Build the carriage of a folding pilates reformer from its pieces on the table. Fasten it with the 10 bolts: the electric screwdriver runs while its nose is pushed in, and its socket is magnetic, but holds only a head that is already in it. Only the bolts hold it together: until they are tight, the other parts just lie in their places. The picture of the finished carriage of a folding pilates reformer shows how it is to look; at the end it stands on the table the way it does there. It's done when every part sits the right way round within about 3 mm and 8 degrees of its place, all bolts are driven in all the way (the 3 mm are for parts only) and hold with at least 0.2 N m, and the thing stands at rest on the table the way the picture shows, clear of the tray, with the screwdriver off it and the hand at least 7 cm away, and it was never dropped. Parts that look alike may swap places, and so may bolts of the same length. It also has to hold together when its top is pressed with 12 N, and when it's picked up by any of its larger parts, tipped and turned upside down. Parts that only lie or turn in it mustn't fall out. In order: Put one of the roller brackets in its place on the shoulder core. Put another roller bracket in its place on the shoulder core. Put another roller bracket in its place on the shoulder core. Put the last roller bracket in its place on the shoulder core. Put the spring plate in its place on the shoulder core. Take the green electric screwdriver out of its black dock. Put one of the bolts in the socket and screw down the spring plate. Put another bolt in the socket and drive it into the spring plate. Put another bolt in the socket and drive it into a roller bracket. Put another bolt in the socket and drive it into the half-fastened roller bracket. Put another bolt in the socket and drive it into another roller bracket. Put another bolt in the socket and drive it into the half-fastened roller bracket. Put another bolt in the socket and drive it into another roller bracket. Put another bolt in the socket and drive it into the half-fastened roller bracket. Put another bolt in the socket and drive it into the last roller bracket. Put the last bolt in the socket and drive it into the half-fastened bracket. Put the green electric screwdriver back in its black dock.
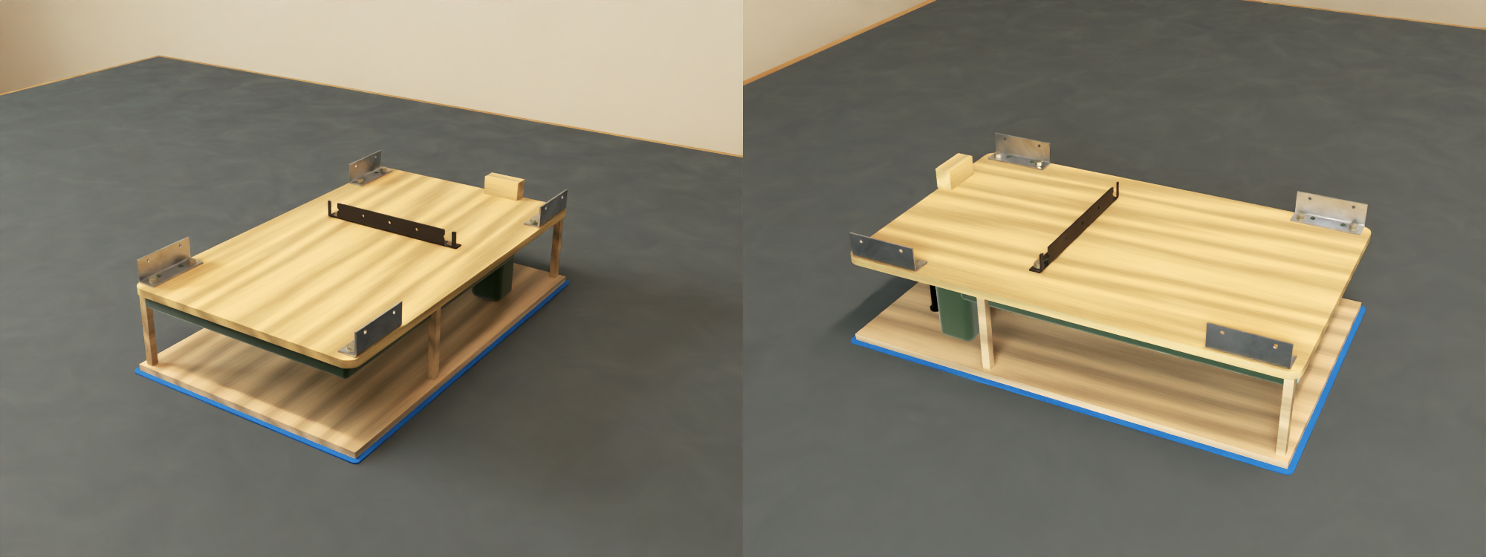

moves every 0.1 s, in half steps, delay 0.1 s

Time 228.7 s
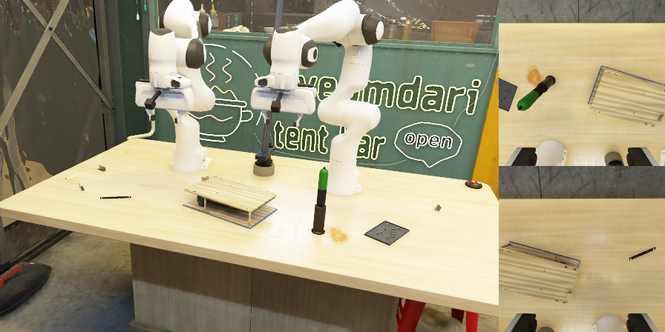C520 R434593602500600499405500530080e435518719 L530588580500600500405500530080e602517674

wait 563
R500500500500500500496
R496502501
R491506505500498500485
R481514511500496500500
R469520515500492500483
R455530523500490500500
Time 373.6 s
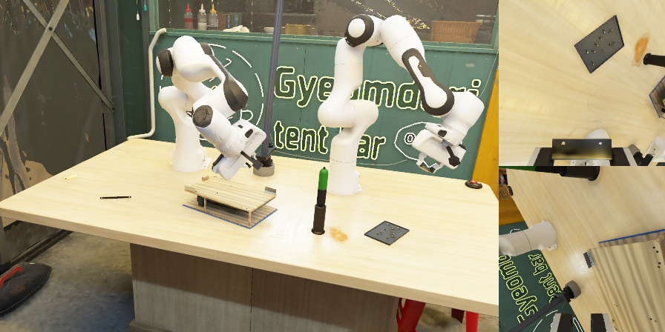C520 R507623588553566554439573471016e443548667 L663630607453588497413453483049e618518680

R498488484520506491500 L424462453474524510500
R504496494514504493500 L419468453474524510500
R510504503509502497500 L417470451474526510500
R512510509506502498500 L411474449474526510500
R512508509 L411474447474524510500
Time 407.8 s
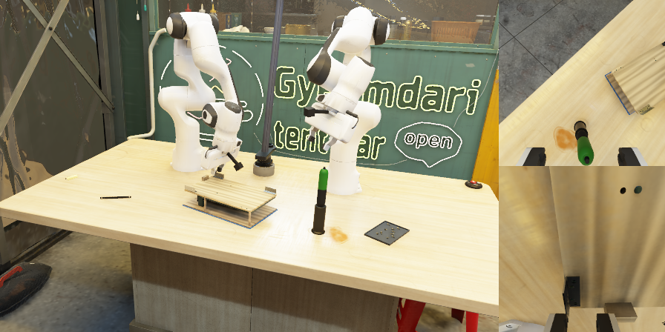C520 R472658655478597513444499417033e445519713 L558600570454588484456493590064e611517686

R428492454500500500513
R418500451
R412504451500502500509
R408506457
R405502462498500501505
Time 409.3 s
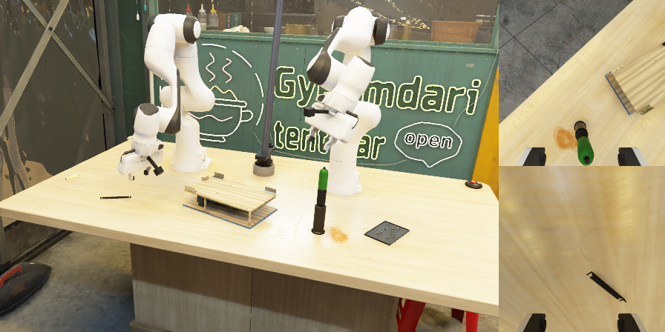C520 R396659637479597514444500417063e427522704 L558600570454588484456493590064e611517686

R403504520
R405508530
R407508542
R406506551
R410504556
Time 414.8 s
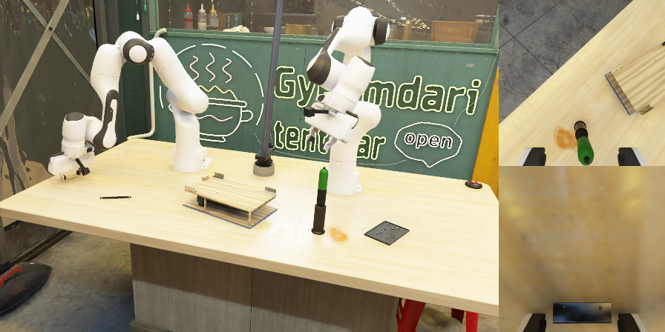C520 R312680686479597515443500418063e385542699 L558600570454588484456493590064e611517686

hold
R498502501
R500502500500500500496
hold
R500500500
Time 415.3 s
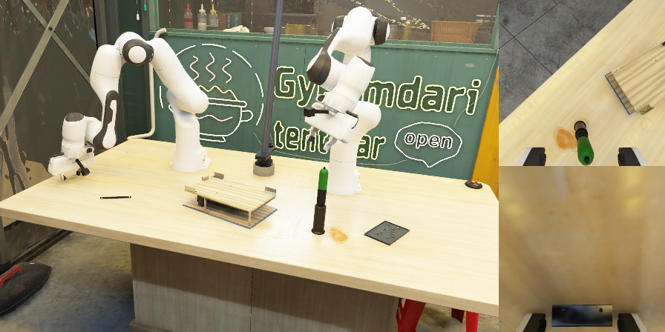C520 R312681686479597515443500418063e385542699 L558600570454588484456493590064e611517686

R500500500500500500496
hold
R500500500500500500496
hold
R500500500500500500496
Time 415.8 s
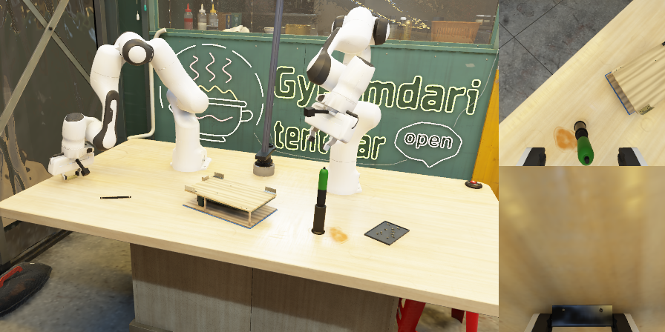C520 R312681686479597515443500418052e385542699 L558600570454588484456493590064e611517686

hold
R500500500500500500496
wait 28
R500498500 L498500501501500502497
R500494500 L492502501503498501500
R501486497 L482504502505494502506
R505478496 L468506505508490505506
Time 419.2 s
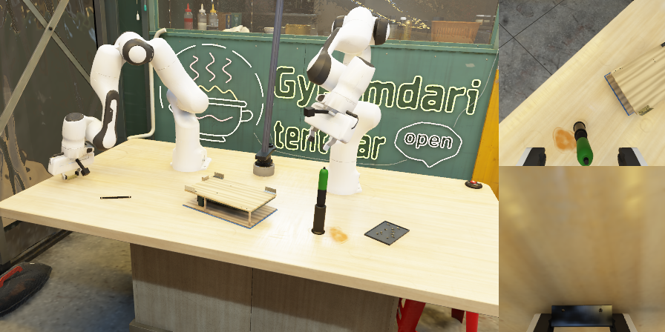C520 R312680686479597515443500418049e385542699 L557601570454587485456492589063e611517686

R514470493501500497500 L457508509512486509506
R525464487501500496500 L445510513515484512506
R539462478502498493500 L433512516518480515506
R551462471502498493500 L424514519521478516506
R563466462503498490500 L420514520523476515506
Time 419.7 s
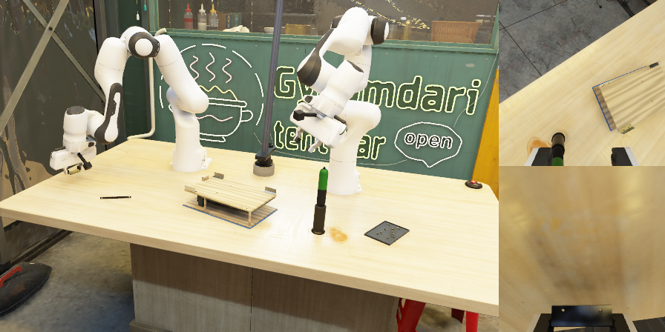C520 R318672683481597515443502418049e391535703 L545603573448585488445477580052e609517682

R575470456502496489500 L420514520523476515506
R586472454502496489500 L420516520523478515506
R589472451502496487500 L420516525523478515506
R587472452503496486500 L420514527524478515506
R588472449503494484500 L422512530524478515506
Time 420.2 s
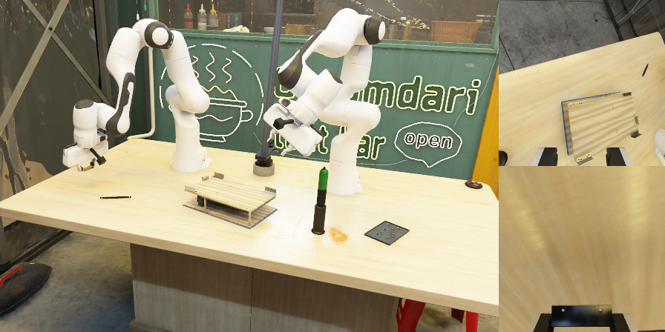C520 R338664672489598516446508416049e404527706 L523607578439579494434454559043e603517675

R588472449502494482500 L427512533526478514506
R589472451503494480500 L430510536526480514506
R589472451503494480500 L433514539526480512506
R591474450503494480500 L435514543526480512506
R590476448503494478500 L436512546528480513506
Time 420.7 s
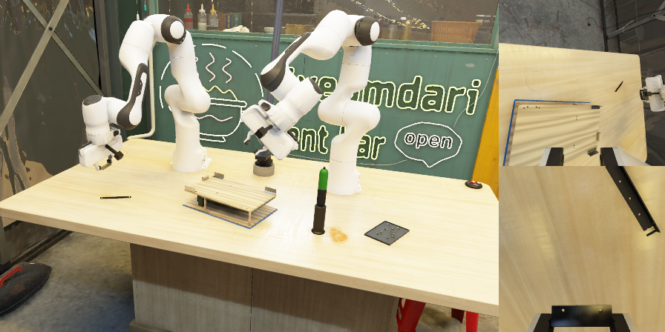C520 R361657659503598519453518414049e415522709 L504610587431572499431434531032e597518670

R588474449503492478500 L438512546530482513506
R587470447500492477500 L437512544529482511506
R587470447499492475500 L432514542529482511506
R586470450501492472500 L431514538527482511506
R588470449501492472500 L430514536529484511506
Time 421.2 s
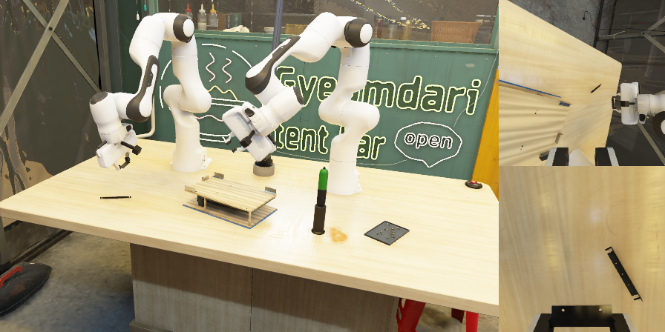C520 R385650646520596521464527411049e421521710 L486614599423564504436423499023e591519666

R588470449500492470500 L431514531529484511506
R588474449500492470500 L429518526527486509500
R586476450499492468500 L431520521522488507500
R590474448499492467500 L440520515517492507500
R588472449499492467500 L450518514511494507500
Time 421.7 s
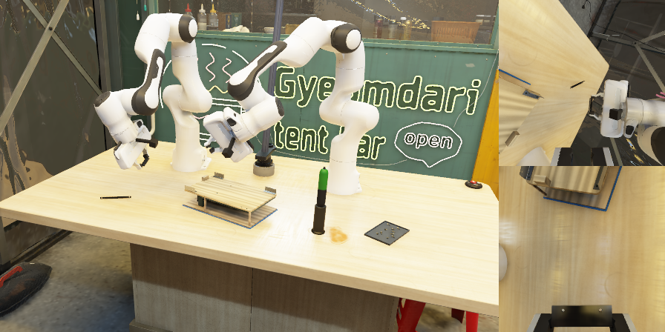C520 R408642634542588524479535409049e423521706 L468619606417556507445422471016e580523658

R586472450498492465500 L461518510506496504500
R584472450497494463500 L470514506503498501500
R587472452495494463500 L482510502
R583474453495494463500 L490504502
R577478455496494465500 L496502501
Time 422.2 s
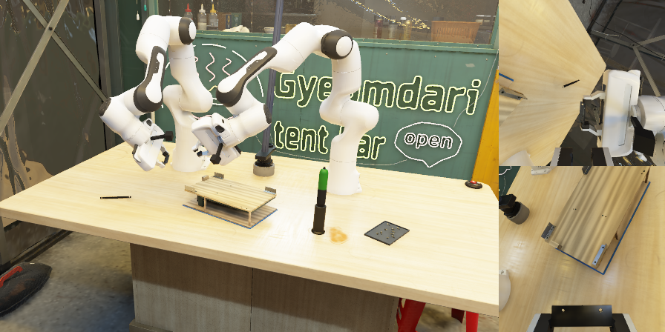C520 R429636622562574527495538407049e422524699 L458623608415553508448422464016e574527654

R564482460497496469500
R554484468497496475500
R540486475498498482500
R528490483498500488500
R514494491499500492500
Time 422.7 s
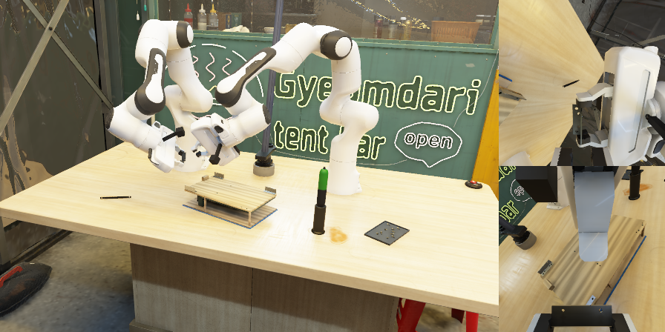C520 R447630612578555529511534407049e420528691 L457623609415553508448422465016e573528654

R505498496
hold
hold
hold
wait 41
L494502502
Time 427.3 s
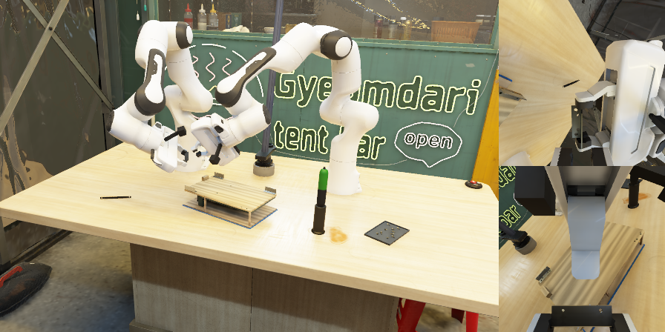C520 R449629611580553529512533406049e419529690 L457623609415553508448422465016e573528654

L488506502502500499500
L481512505501502497500
L474516503501502497500
L472516506
L475514503
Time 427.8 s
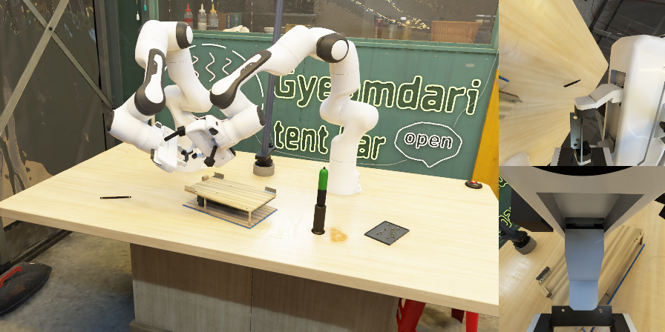C520 R449629611580553529512533406049e419529690 L453626609416554510447423464016e570530652

L482510504
L490508502
L496504501
hold
hold
L500500500500500500496
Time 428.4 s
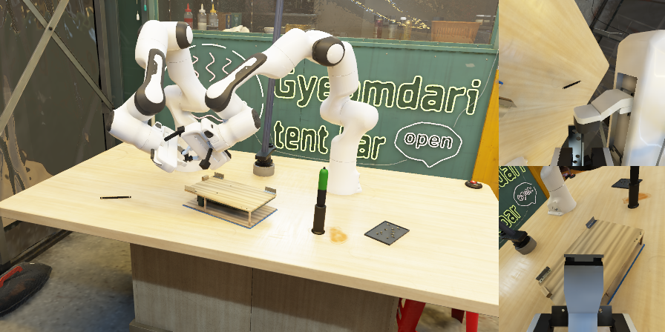C520 R449629611580553529512533406049e419529690 L449628610416554510447423464016e567532650

hold
hold
L500498500500500500497
hold
L500500500500500500497
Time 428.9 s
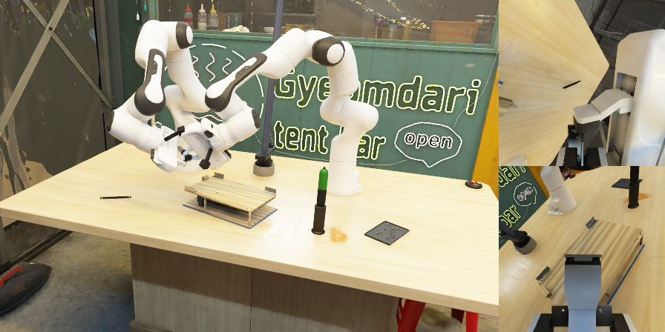C520 R449629611580553529512533406049e419529690 L449628610416554510447423464008e567532650

hold
hold
R500500500
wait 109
R500500500500500500515
hold
hold
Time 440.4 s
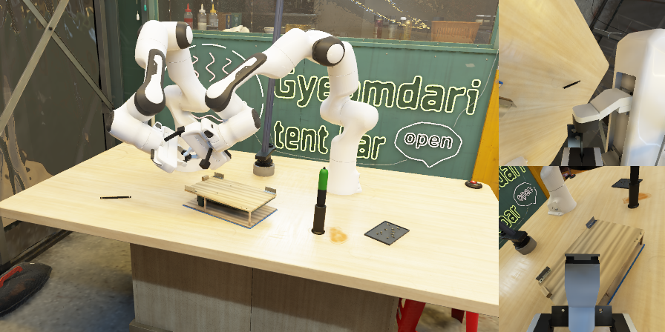C520 R449629611580553529512533407055e419529690 L449628610416554510447423464001e567532650

hold
hold
R497498497
R492494495
R480488492
R471482489500500500496
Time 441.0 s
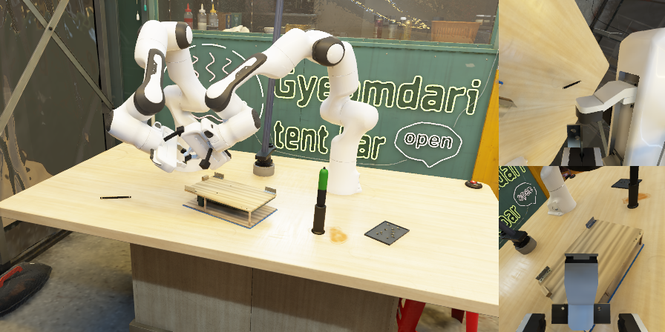C520 R449629611580553529512533407064e419529690 L449628610416554510447423464001e567532650

R458480490499500503500 L501500497501498497500
R448482491497500503500 L507502495501498496500
R435488496496498506496 L515506495501498491500
R427500503495498508500 L523512492504494488500
R421516511491498512496 L529516487507492483500
